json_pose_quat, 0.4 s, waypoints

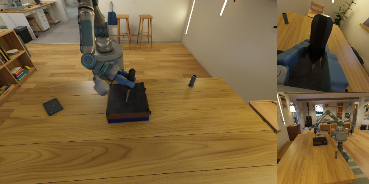R 680 241 1036, 25 87 -43, 97 -25 5, 31. Base. Camera 1224 226 1467, -74 7 -67, 7 100 2
{"arm": {"position": [0.680, 0.241, 1.036], "rotation": [0.309, -0.662, -0.527, -0.435], "gripper": 0.031}, "base": [0.000, 0.000, 0.000]}

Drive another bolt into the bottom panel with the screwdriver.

{"arm": {"position": [0.707, 0.310, 1.031], "rotation": [0.307, -0.692, -0.426, -0.496], "gripper": 0.000}}
